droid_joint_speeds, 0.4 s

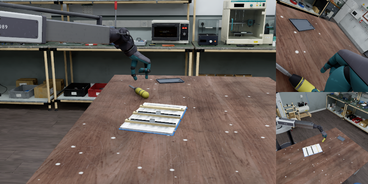R joints -55 83 288 -18 -50 32, 579 694 852, 0 0 -100, 86 51 0, 23, tips 15 19 122, 15 77 123, 6 37 87, -9 32 78, -19 32 71. Torso joints 645. Base. Camera 709 -746 1165, -10 96 -26, 99 10 0

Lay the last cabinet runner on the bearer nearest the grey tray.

[0.00, 0.00, -0.003, 0.01, 0.00, -0.01, 1.00, 0.005, 0.056, -0.014, 0.008, -0.062, -0.011, 0.003, -0.005, -0.010, 0.000, -0.003, -0.010, 0.004, -0.002, -0.013, 0.000, 0.101, -0.146, 0.000]
